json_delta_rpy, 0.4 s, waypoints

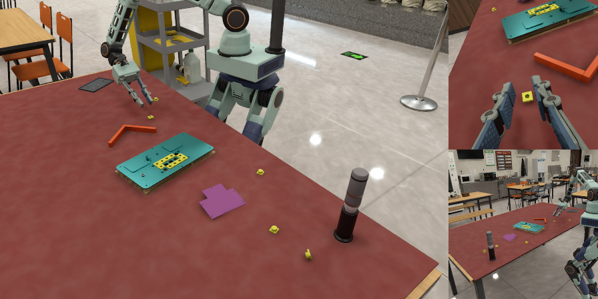R 430 -143 73, 15 85 -51, 98 -18 0, 29. Base. Camera 1172 901 671, -63 -53 -56, -64 77 -1

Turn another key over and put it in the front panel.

{"arm": {"position": {"x": 1.0, "y": 13.9, "z": 6.6}, "rotation": {"roll": -27.8, "pitch": 5.3, "yaw": -1.7}}}
